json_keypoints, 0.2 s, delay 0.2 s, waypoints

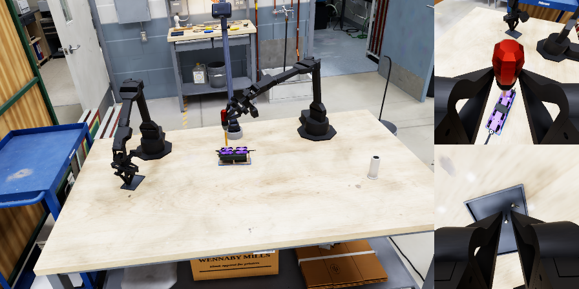R 366 -565 17, 0 0 -100, -57 -82 0, 12. L 269 -56 263, 22 -80 -56, -97 -26 -1, 30. Camera 1719 -132 1003, -85 1 -52, 7 99 -9
{"right": {"points": [366.4, -564.7, 137.2, 375.4, -552.1, 17.2, 357.4, -578.0, 17.3]}, "left": {"points": [242.5, 39.9, 329.7, 244.2, -62.7, 262.6, 292.9, -49.7, 262.9]}}

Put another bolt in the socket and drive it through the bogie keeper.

{"right": {"points": [366.7, -564.7, 135.0, 375.5, -551.9, 15.0, 357.3, -578.0, 15.1]}, "left": {"points": [243.8, 40.5, 329.4, 248.9, -61.1, 262.6, 288.2, -51.2, 262.8]}}
